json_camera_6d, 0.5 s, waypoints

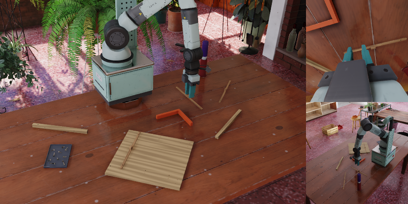R 190 -44 1938, -2 85 53, -40 -50 77, 30. Camera 1068, 2 -84 -54
{"arm": {"position": [0.190, -0.044, 1.938], "rotation": [-0.917, 0.197, -0.346, -0.398, -0.496, 0.772], "gripper": 0.030}}

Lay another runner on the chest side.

{"arm": {"position": [0.201, -0.069, 2.003], "rotation": [-0.877, 0.243, -0.414, -0.480, -0.473, 0.739], "gripper": 0.030}}
